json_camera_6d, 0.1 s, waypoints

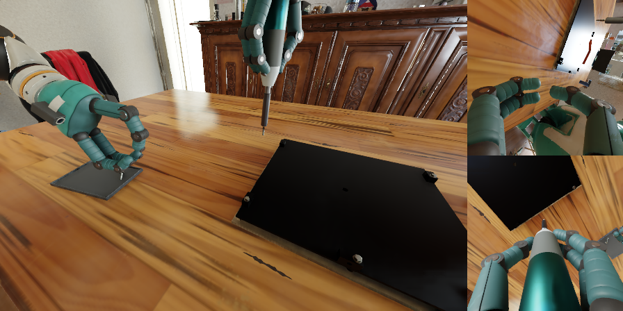R 62 -156 283, -2 85 53, -85 26 -46, 23, tips 0 -22 145, 12 19 146, -12 18 147. L -155 0 276, 77 62 18, 62 -64 -45, 12, tips 0 15 130, 12 -14 130, -12 -14 131. Base. Camera 1001, 0 -84 -54
{"right": {"position": [0.062, -0.156, 0.283], "rotation": [0.534, 0.456, -0.712, -0.845, 0.265, -0.464], "gripper": 0.023, "thumb": [0.000, -0.022, 0.145], "index": [0.012, 0.019, 0.146], "middle": [-0.012, 0.018, 0.147]}, "left": {"position": [-0.155, 0.000, 0.276], "rotation": [0.162, -0.456, 0.875, 0.623, -0.640, -0.450], "gripper": 0.012, "thumb": [0.000, 0.015, 0.130], "index": [0.012, -0.014, 0.130], "middle": [-0.012, -0.014, 0.131]}, "base": [0.000, 0.000, 0.000]}

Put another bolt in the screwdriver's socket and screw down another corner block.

{"right": {"position": [0.118, -0.165, 0.349], "rotation": [0.836, 0.298, -0.461, -0.548, 0.435, -0.715], "gripper": 0.008, "thumb": [0.000, 0.002, 0.134], "index": [0.012, -0.001, 0.138], "middle": [-0.012, 0.003, 0.141]}, "left": {"position": [-0.188, 0.002, 0.298], "rotation": [-0.283, -0.242, 0.928, 0.817, -0.568, 0.100], "gripper": 0.011, "thumb": [0.000, 0.016, 0.130], "index": [0.012, -0.014, 0.130], "middle": [-0.012, -0.014, 0.131]}, "base": [0.000, 0.000, 0.000]}
